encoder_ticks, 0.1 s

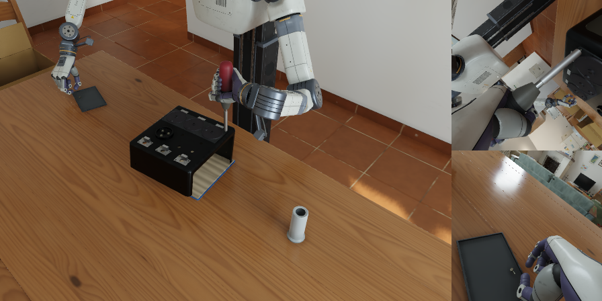R joints 93 64 -138 88 -27 9 128, 536 -375 785, -2 18 -98, 93 37 4, 3, tips 18 34 107, 18 60 108, 7 44 74, -10 41 66, -21 39 59. L joints 14 33 17 98 120 -110 -156, 445 260 1031, 50 -86 -9, 86 48 16, 0, tips 37 -65 102, 20 -35 73, 5 -33 72, -9 -28 68, -21 -28 66. Torso joints 703. Base. Camera 1078 919 1611, -55 -50 -66, -67 74 0
3101,2775,482,3045,1737,2154,3500,3,18,34,107,18,60,108,7,44,74,-10,41,66,-21,39,59,2211,2419,2240,3168,3415,794,277,0,37,-65,102,20,-35,73,5,-33,72,-9,-28,68,-21,-28,66,703,0,0,2048

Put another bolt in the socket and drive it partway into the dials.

3102,2774,481,3044,1737,2153,3501,3,18,34,107,18,60,108,7,44,74,-10,41,66,-21,39,59,2211,2421,2237,3164,3417,795,271,0,34,-72,97,21,-42,52,6,-45,56,-11,-44,55,-23,-40,45,703,0,0,2048
